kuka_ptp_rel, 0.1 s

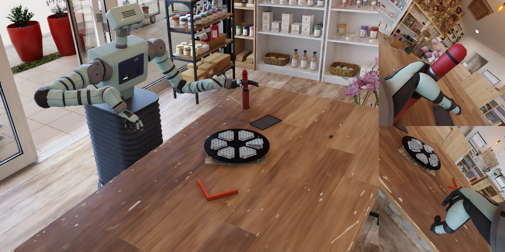R joints 21 91 -11 130 84 -69 62, 451 -319 151, 0 1 -100, 98 18 0, 18, tips 14 18 91, 14 60 92, 5 36 62. L joints 20 23 9 102 -12 -37 143, 629 391 152, 95 -30 0, -30 -95 6, 81, tips 13 10 103, 18 -87 105, 3 -89 105. Torso joints 187. Base. Camera 1654 -1322 1007, -58 66 -48, 78 63 -7

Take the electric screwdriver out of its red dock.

R: GRIP(18.2)
L: PTP_REL {A1 0.20, A2 -0.02, A3 -0.01, A4 -0.19, A5 -0.02, A6 0.01, A7 -0.04}
L: GRIP(80.4)
